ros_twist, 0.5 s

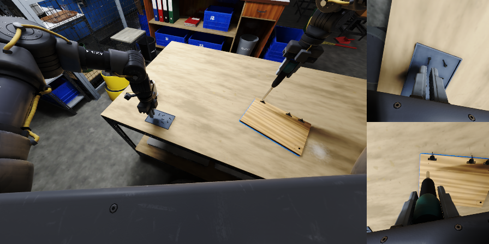R 590 -488 230, -1 4 -100, -44 -90 -3, 36. L 527 148 42, 0 0 -100, 95 -31 0, 7. Base. Camera 121 -4 579, 54 -3 -84, -5 -100 0

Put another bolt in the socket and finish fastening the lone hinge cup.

right_twist: {linear: {x: 0.009, y: -0.060, z: -0.044}, angular: {x: -0.06, y: -0.01, z: -0.27}}
right_gripper: {position: 0.000}
left_twist: {linear: {x: 0.000, y: 0.000, z: 0.000}, angular: {x: 0.00, y: 0.00, z: 0.00}}
left_gripper: {position: 0.008}
cmd_vel: {linear: {x: 0.000, y: 0.000}, angular: {z: 0.000}}
